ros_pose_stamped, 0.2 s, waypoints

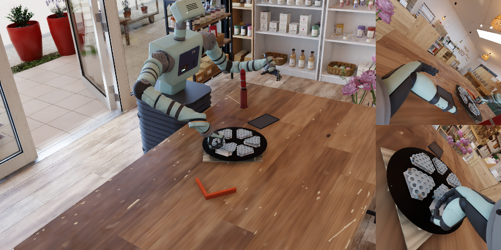R 535 -369 40, -2 -3 -100, 51 86 -4, 0, tips 15 31 90, 16 45 92, 5 37 55. L 476 295 155, 0 -100 -3, -100 0 10, 81, tips 13 10 103, 18 -88 105, 4 -90 106. Base. Camera 1387 -1623 1007, -55 68 -48, 80 60 -7
right_pose: {position: {x: 0.5348, y: -0.3692, z: 0.0398}, orientation: {x: -0.262, y: -0.965, z: 0.019, w: 0.004}}
right_gripper: {position: 0.0000}
right_thumb: {thumb_x: 0.0146, thumb_y: 0.0311, thumb_z: 0.0904}
right_index: {index_x: 0.0162, index_y: 0.0450, index_z: 0.0920}
right_middle: {middle_x: 0.0050, middle_y: 0.0368, middle_z: 0.0551}
left_pose: {position: {x: 0.4761, y: 0.2954, z: 0.1550}, orientation: {x: 0.531, y: -0.481, z: 0.469, w: 0.516}}
left_gripper: {position: 0.0806}
left_thumb: {thumb_x: 0.0130, thumb_y: 0.0102, thumb_z: 0.1032}
left_index: {index_x: 0.0180, index_y: -0.0881, index_z: 0.1046}
left_middle: {middle_x: 0.0037, middle_y: -0.0897, middle_z: 0.1055}
base: {forward: 0.0000, left: 0.0000, turn_left: 0.000}

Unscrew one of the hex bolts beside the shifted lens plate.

right_pose: {position: {x: 0.5336, y: -0.3701, z: 0.0394}, orientation: {x: -0.151, y: -0.988, z: 0.019, w: 0.002}}
right_thumb: {thumb_x: 0.0146, thumb_y: 0.0344, thumb_z: 0.0888}
right_index: {index_x: 0.0166, index_y: 0.0414, index_z: 0.0899}
right_middle: {middle_x: 0.0049, middle_y: 0.0368, middle_z: 0.0555}
left_pose: {position: {x: 0.4759, y: 0.2951, z: 0.1549}, orientation: {x: 0.531, y: -0.481, z: 0.470, w: 0.515}}
left_thumb: {thumb_x: 0.0132, thumb_y: 0.0096, thumb_z: 0.1032}
left_index: {index_x: 0.0180, index_y: -0.0890, index_z: 0.1043}
left_middle: {middle_x: 0.0038, middle_y: -0.0899, middle_z: 0.1055}
base: {forward: 0.0001, left: 0.0001, turn_left: 0.000}
